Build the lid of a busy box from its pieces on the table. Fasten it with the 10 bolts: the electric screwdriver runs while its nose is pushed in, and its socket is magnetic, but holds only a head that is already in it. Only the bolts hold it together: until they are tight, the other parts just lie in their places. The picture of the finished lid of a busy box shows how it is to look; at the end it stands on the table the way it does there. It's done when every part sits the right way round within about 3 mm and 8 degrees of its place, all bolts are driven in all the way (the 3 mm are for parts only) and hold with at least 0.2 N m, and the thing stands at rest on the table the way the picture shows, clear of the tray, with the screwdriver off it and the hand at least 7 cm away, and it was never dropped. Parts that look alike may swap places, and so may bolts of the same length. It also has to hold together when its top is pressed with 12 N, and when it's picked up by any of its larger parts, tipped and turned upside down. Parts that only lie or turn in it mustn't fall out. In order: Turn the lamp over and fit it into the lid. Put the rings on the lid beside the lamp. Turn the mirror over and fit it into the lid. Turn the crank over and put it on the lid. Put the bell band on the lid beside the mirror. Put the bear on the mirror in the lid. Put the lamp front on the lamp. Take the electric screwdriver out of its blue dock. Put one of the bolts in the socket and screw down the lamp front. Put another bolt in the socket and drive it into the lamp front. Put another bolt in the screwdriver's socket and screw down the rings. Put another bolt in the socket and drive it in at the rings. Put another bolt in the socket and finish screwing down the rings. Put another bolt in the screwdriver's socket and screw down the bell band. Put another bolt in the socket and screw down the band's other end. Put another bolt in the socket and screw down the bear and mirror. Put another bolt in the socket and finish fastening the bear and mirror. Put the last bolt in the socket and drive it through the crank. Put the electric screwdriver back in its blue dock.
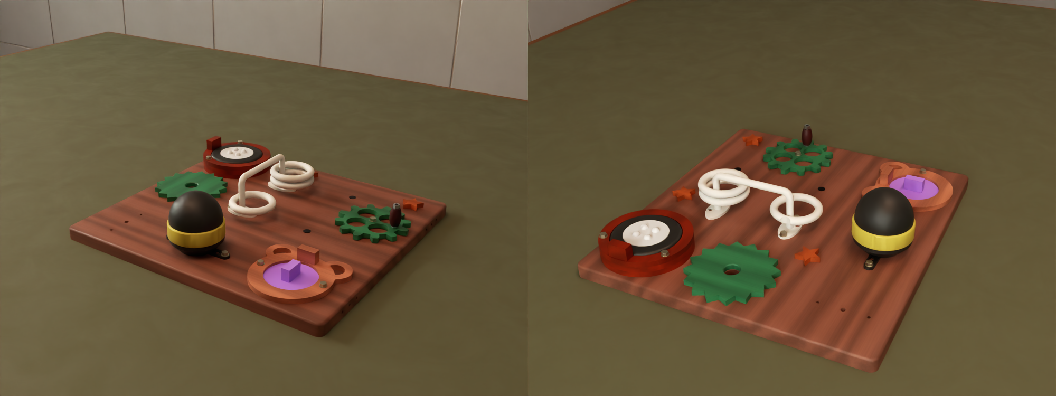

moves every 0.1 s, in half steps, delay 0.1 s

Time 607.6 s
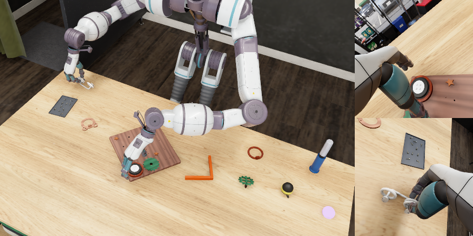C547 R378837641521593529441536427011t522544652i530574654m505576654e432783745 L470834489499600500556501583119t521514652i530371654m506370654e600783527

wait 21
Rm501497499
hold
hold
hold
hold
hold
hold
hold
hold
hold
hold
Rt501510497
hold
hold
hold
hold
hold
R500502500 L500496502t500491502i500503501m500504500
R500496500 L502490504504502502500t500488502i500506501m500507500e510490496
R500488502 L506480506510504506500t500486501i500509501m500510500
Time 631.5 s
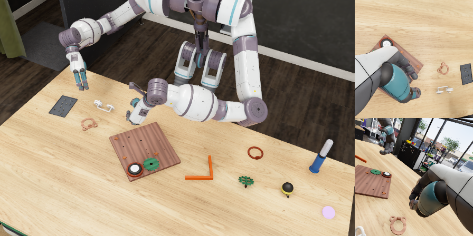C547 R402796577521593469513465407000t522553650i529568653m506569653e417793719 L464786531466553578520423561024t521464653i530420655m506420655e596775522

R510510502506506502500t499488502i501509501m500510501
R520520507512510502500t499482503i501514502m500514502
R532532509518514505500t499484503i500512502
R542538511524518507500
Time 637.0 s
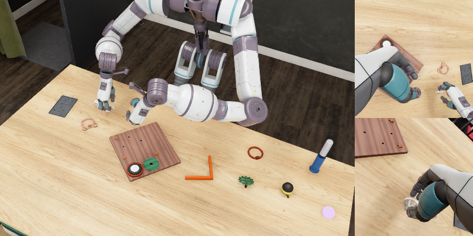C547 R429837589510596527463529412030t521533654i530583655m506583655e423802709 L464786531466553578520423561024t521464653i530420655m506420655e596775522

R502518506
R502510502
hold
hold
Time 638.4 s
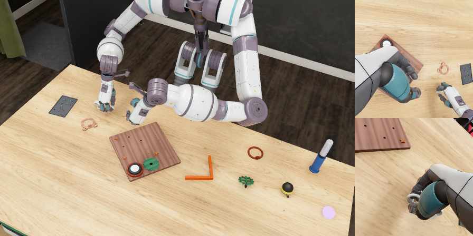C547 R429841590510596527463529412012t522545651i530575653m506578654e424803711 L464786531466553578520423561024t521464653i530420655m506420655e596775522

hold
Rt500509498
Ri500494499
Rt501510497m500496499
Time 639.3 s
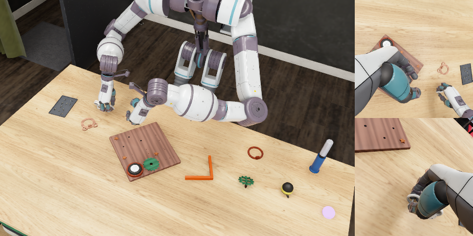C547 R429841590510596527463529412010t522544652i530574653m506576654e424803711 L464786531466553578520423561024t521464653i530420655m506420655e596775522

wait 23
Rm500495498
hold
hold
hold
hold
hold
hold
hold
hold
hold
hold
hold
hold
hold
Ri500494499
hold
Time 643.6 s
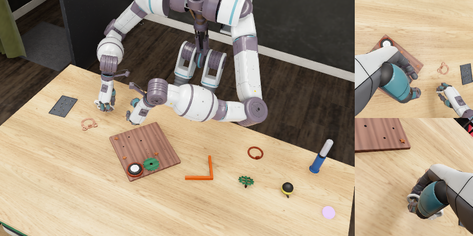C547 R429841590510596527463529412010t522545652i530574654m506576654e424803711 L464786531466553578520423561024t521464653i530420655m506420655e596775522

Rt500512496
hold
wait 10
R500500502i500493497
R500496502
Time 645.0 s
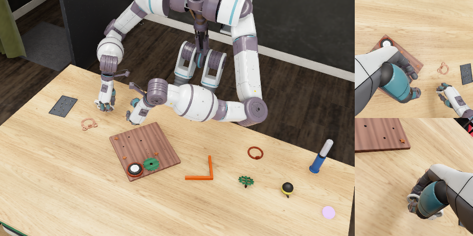C547 R429841590510596527463529412010t522545652i530574654m506575654e424803711 L464786531466553578520423561024t521464653i530420655m506420655e596775522

R500488500
R500476500
R498462498498498500500t502511497
R494444496496494502500
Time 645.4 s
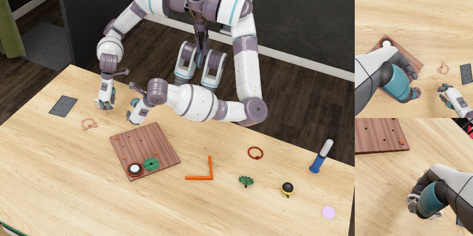C547 R429837590510596527463528412010t521545652i530574654m506575654e423802710 L464786531466553578520423561024t521464653i530420655m506420655e596775522

R484428491492488502500
R470420485486482504500t501512496
R459426479484478503500
R445442468482476503500
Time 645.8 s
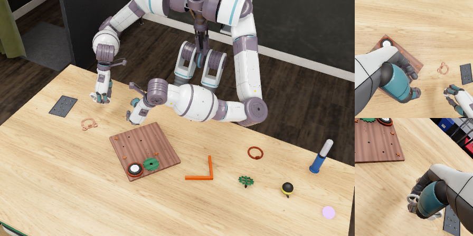C547 R425823588505598520471521406010t522544652i530574654m506575654e417798710 L464786531466553578520423561024t521464653i530420655m506420655e596775522

R431458460482474501500
R420472453482474499500e472478493
R414480451480474499500
R412488449480476499500
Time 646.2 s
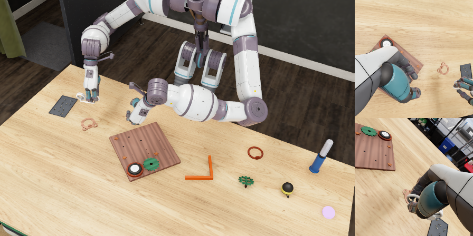C547 R410815579502600509489509401010t522544652i530574654m506575654e410791709 L464786531466553578520423561024t521464653i530420655m506420655e596775522

R412490449480476499500
R416490451480476499500 L496502498504498498500
R426488451480476499500 L492504494508496498500
R450486452480476499500e491504468 L484506489516492499500
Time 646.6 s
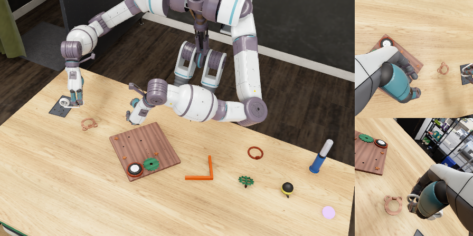C547 R391812567502600494509494401010t522544652i530574654m506575654e403787703 L463786530465551578519422559024t521464653i530420655m506420655e596775522

R476480455480476497500 L478510485522488499500
R507476460480476495500 L473512481526486499500
R531472465480476495500 L471512479530484499500
R561468470482474493500 L469512481532484497500
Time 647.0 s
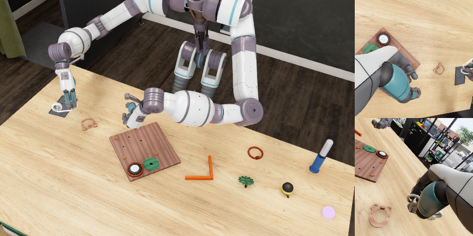C547 R390808558506598483524482405010t522544652i530574654m506575654e402788698 L459787527460540582514413548024t521464653i530420655m506420655e592778524

R581462473482474491500 L471512481532482497500
R591462471482476491500 L471512481532482497500
R591464469482476491500 L471512481532482497500
R591464467482474491500 L469510481532482499500
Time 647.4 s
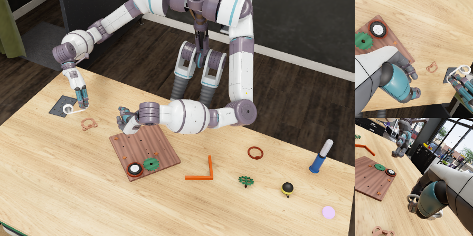C547 R407800552514595472539469413010t522544652i530574654m506575654e404792693 L452789523450521584507404528024t521464653i530420655m506420655e586782526

R591466467482474489500e520532455 L467512483530484499500
R587466471484476489500 L471514485528484497500
R579468477486478492500 L473510485526486497500
R561470482488482494500 L478506485522488499500
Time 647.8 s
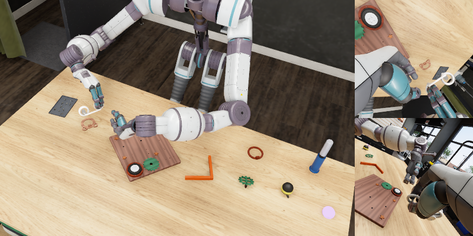C547 R427792545527590464552456427010t522544652i530574654m506575654e408799683 L445791519440502580503400505024t521464653i530420655m506420655e579786529

R548480488490486494500 L482508491518490501500
R530486493494492494500 L488506494512492500500
R518492497496494496500 L494502496
R508496498 L498498498502498498500
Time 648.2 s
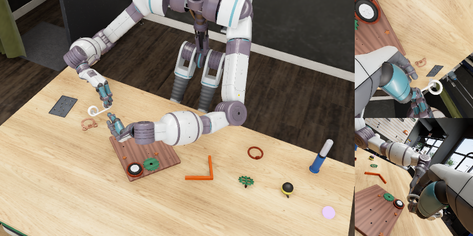C547 R435788543532587462556450433010t522544652i530574654m506575654e410801680 L442791517436495577503400496024t521464653i530420655m506420655e577788531

hold
hold
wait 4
Ri500494498
hold
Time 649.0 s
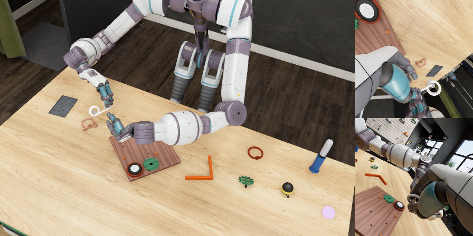C547 R435788543533587462556450434010t522544652i530574654m506575654e410801679 L442791517436495576502400496024t521464653i530420655m506420655e577788531

hold
Ri500493498
hold
hold
hold
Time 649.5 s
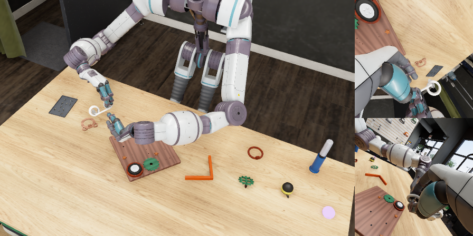C547 R435788543533587462556450434010t522545652i530574654m506575654e410801679 L442791517436495576502400496024t521464653i530420655m506420655e577788531

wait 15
Rt500512496
hold
hold
hold
hold
hold
hold
hold
hold
hold
hold
hold
hold
hold
hold
L498500502
L496498504
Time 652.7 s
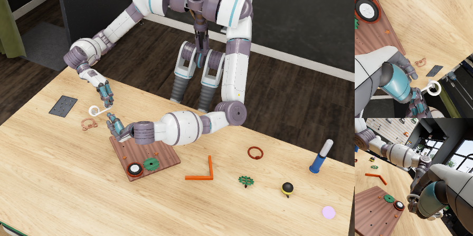C547 R435788543533587462556450434010t522545652i530574654m506575654e410801679 L442791517436495576502400496024t521464653i530420655m506420655e577788531

L492496508500502498500
L488494514498504496500
Rt501512496 L481492519498504494500
L479492523498504494500
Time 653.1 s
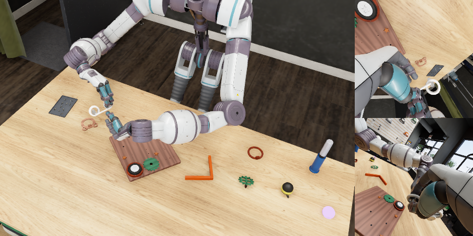C547 R435788543533587462556450434010t522545652i530574654m506575654e410801679 L440791519437497578501400496024t521464653i530420655m506420655e575787530

L479494527498504494500
L479496529
L481498525
L487500518
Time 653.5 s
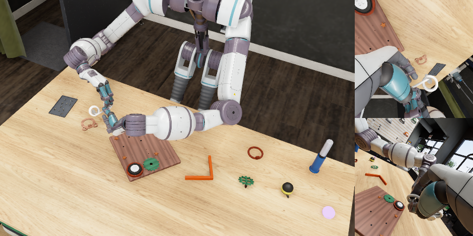C547 R435788543533587462556450434010t522545652i530574654m506575654e410801679 L435789526438499579497400497024t521464653i530420655m506420655e570786530

L494500510
L496500504
hold
hold
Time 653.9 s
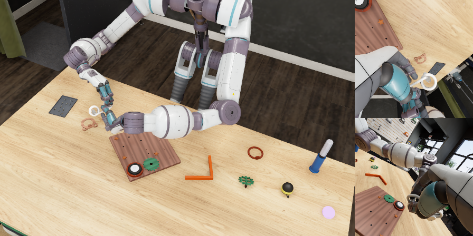C547 R435788543533587462556450434010t522545652i530574654m506575654e410801679 L434789527438499579497400497024t521464653i530420655m506420655e570786531

Lt500497500i500502500m500502500
Lt500498500
Lt500494499i500504499m500502499
Lt501488497i500507498m500504498
Lt502482495i500511497m500506498
Lt501485495i500509497
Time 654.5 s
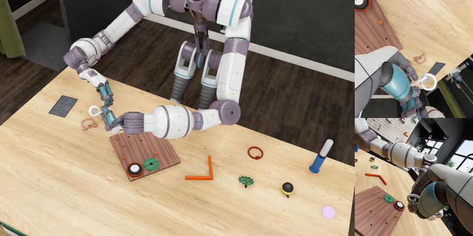C547 R435788543533587462556450434010t522545652i530574654m506575654e410801679 L434789527438499579497400497009t522454652i530427653m506424653e570786531

Li500507498m500504499
Lt500493498
hold
Lt501492498i500507498
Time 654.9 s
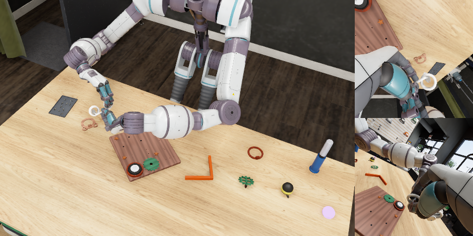C547 R435788543533587462556450434009t522545652i530574654m506575654e410801679 L434789527438499579497400497001t522450650i530429653m506428653e570786531

Lt501490497i500508498m500503500
Li500509497
Lt501490496m500504499
Li499510497
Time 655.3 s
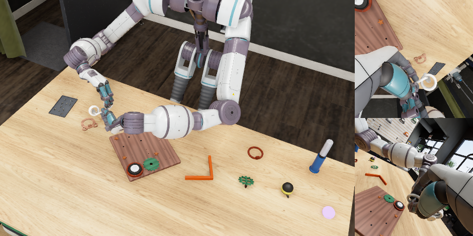C547 R435788543533587462556450434009t522545652i530574654m506575654e410801679 L434789527438499579497400497000t523450651i530429653m506428653e570786531

Lt501489496
hold
L500500502
Lt501488496m501504499
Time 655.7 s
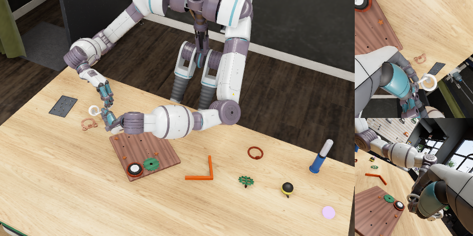C547 R435788543533587462556450434009t522545652i530574654m506575654e410801679 L434790527438499579497400497000t523450651i529430654m506429653e570786531

hold
Li500510496
hold
hold
Rt500506498i500497499m500498499
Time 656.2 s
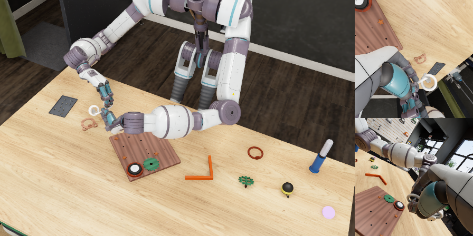C547 R435788543533587462556450434009t522545652i530574654m506574654e410801679 L434790527438499579497400497000t523450651i530431653m506430653e570786531

Rt499500500i500499500m500500501 Lt500493498i500506498m500502499
Rt500499500i500501500m500501500 Lt499497500i500503499m499501500
Ri500501500 Lt499500500i500501500m499500500
Ri500501500m500501500
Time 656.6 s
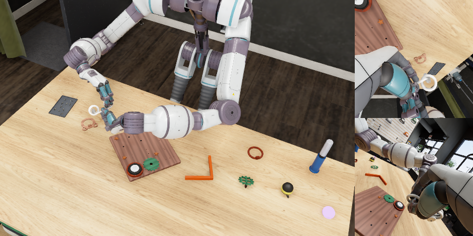C547 R435788543533587462556450434013t522542653i530575654m506575654e410801679 L434790527438499579497400497001t522451652i530431653m506429654e570786531

Rt500500499i500502500m500502500 Lt500498500i500502500
Rt500495500i500505500m500505500
Rt499490500i500507500m500507500 Lt500497499
Rt499491501 Lm500502500
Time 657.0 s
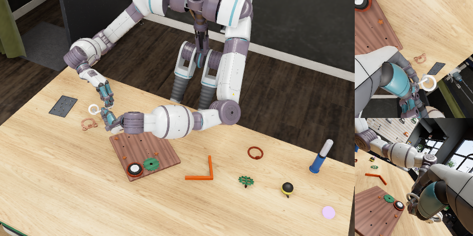C547 R435788543533587462556450434022t522537652i530580654m506580654e410801679 L434790527438499579497400497000t522450652i530432654m505429654e570786531

Rt499495501
hold
Rm500502501
hold
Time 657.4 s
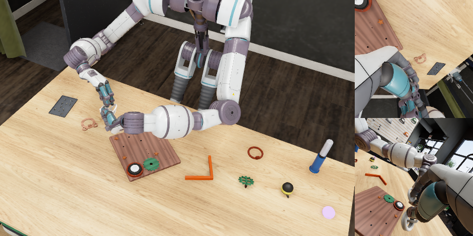C547 R435788543533587462556450434030t521532653i530583654m506582654e410801679 L434790527438499579497400497000t522449651i530432654m505430654e570786531

Rm499502501
hold
hold
Ri500501501
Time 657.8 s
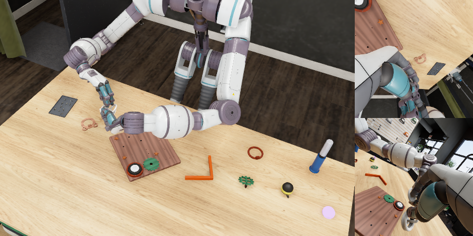C547 R435788543533587462556450434030t521533653i530583654m506583654e410801679 L434790527438499579497400497000t522449651i530432654m505430654e570786531

hold
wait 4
Ri501500500m500501501
hold
hold
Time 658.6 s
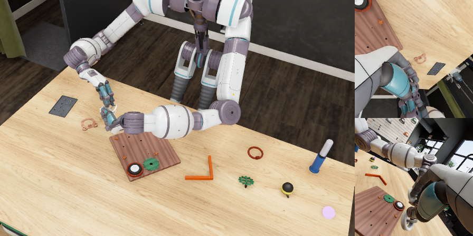C547 R435788543533587462556450434031t521532653i530583655m506583655e410801679 L434790527438499579497400497000t522449651i530432654m505430654e570786531

Rm500502501
hold
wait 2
Ri499500500m500501500
hold
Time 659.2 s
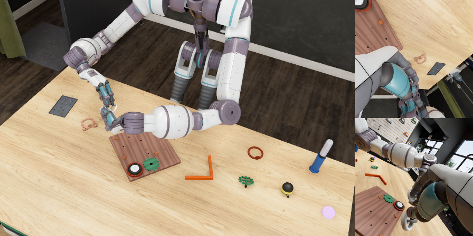C547 R435788543533587462556450434031t521532653i530583655m506583655e410801679 L434790527438499579497400497000t522449651i530432654m505430654e570786531

hold
Ri500500499
hold
hold
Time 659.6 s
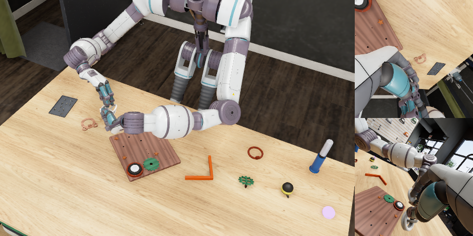C547 R435788543533587462556450434030t521532653i530583654m506583655e410801679 L434790527438499579497400497000t522449651i530432654m505430654e570786531

Ri500500501
hold
Rt501501500
hold
hold
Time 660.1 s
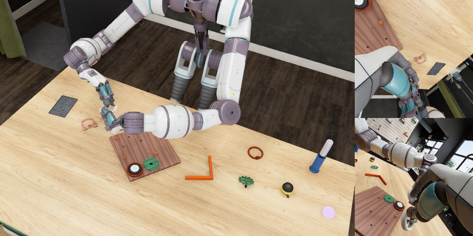C547 R435788543533587462556450434030t522533653i529583655m506583655e410801679 L434790527438499579497400497000t522449651i530432654m505430654e570786531

hold
Rm500502500
Ri501500499
Rt500499500
hold
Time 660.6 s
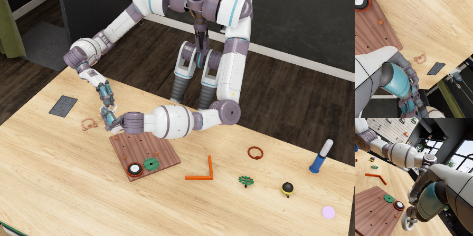C547 R435788543533587462556450434030t522533653i530583654m506584654e410801679 L434790527438499579497400497000t522449651i530432654m505430654e570786531

Ri500501500
hold
Rm499501501
hold
Ri500500501
hold
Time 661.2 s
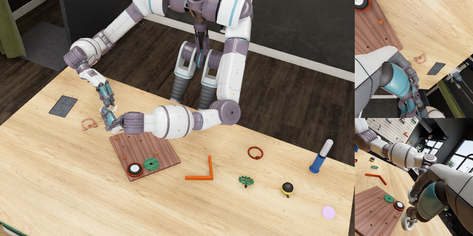C547 R435788543533587462556450434031t522533653i530584654m506584655e410801679 L434790527438499579497400497000t522449651i530432654m505430654e570786531

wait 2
Rm500501500
Rm500501500
Rm500500499
Ri499500500m499500500
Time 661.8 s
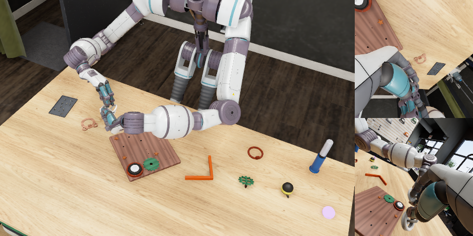C547 R435788543533587462556450434031t522532653i530583655m506584654e410801679 L434790527438499579497400497000t522449651i530432654m505430654e570786531

Rm500500501
Rm500500501
hold
Ri501500500
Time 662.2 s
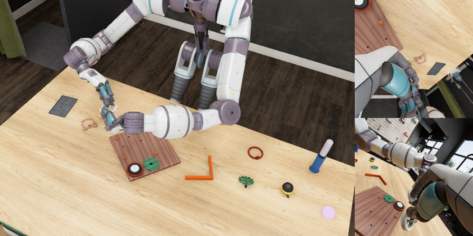C547 R435788543533587462556450434030t522532653i529583655m506583655e410801679 L434790527438499579497400497000t522449651i530432654m505430654e570786531

hold
Rm500501500
hold
hold
